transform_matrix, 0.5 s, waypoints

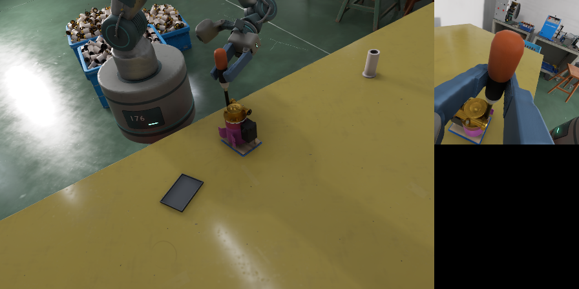R 322 318 239, 75 -57 -33, -61 -79 -3, 28. Base. Camera 1142 394 781, -70 -10 -71, -1 99 -13
matrix: 0.244 -0.612 0.752 0.322 -0.225 -0.790 -0.570 0.318 0.943 -0.030 -0.331 0.239; gripper: 0.028
base: 0.000 0.000 0.000

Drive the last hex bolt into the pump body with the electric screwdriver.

matrix: 0.244 -0.611 0.753 0.322 -0.226 -0.791 -0.569 0.318 0.943 -0.031 -0.331 0.237; gripper: 0.000
